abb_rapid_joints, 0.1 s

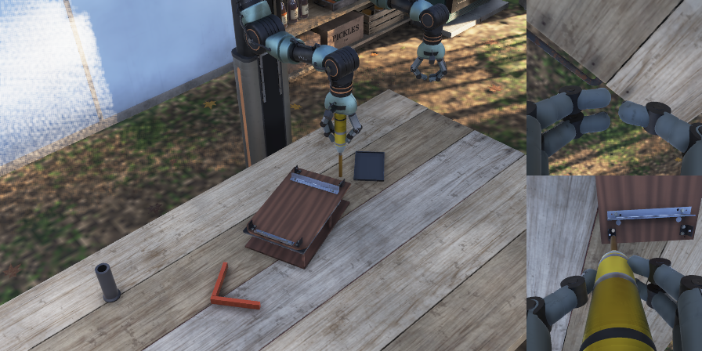R joints 27 0 73 0 -101 159, 559 -234 1010, -1 1 -100, -93 -36 1, 23, tips 0 -22 144, 12 20 147, -12 18 146. L joints 1 13 86 13 -87 38, 423 321 901, 0 0 -100, -78 -62 0, 6, tips 0 12 129, 12 -11 130, -12 -11 131. Torso joints 943. Base. Camera 1557 -1214 2012, -64 45 -63, 62 78 -8
T_ROB_R: MoveAbsJ [27.1,-0.1,73.0,0.3,-100.6,159.1], vmax, fine, tool0;
T_ROB_R: g_MoveTo 23.4;
T_ROB_R: Set_thumb [0.0,-21.6,144.3];
T_ROB_R: Set_index [11.5,19.5,146.5];
T_ROB_R: Set_middle [-11.5,18.4,145.7];
T_ROB_L: MoveAbsJ [1.1,13.0,86.0,13.2,-87.2,37.5], vmax, fine, tool0;
T_ROB_L: g_MoveTo 6.0;
T_ROB_L: Set_thumb [0.0,12.4,129.4];
T_ROB_L: Set_index [11.5,-11.0,130.3];
T_ROB_L: Set_middle [-11.5,-10.6,130.9];
Set_torso [942.6];
Set_base [0.0,0.0,0.0];

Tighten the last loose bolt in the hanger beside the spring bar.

T_ROB_R: MoveAbsJ [27.5,0.7,70.6,1.0,-98.5,158.8], vmax, fine, tool0;
T_ROB_R: g_MoveTo 8.5;
T_ROB_R: Set_thumb [0.0,3.4,133.2];
T_ROB_R: Set_index [11.5,-3.0,137.5];
T_ROB_R: Set_middle [-11.5,-1.2,138.1];
T_ROB_L: g_MoveTo 6.1;
T_ROB_L: Set_thumb [0.0,12.5,129.3];
T_ROB_L: Set_index [11.5,-11.1,130.3];
T_ROB_L: Set_middle [-11.5,-10.5,130.7];
